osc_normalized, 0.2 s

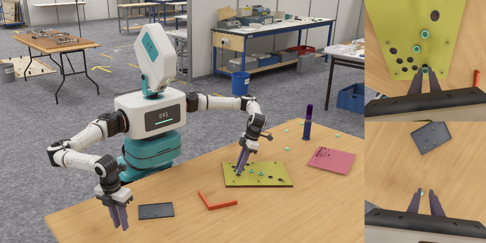R 483 -427 86, 0 12 -99, 92 39 4, 26. L 420 242 47, -15 -27 -95, 87 -50 0, 18. Base. Camera 1469 -882 925, -74 56 -38, 61 79 -2

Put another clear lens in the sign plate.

[0.017, -0.150, -0.077, -0.139, -0.005, 0.043, 0.60, 0.001, 0.000, -0.005, 0.002, 0.006, -0.001, 1.00, 0.000, 0.000, 0.000]
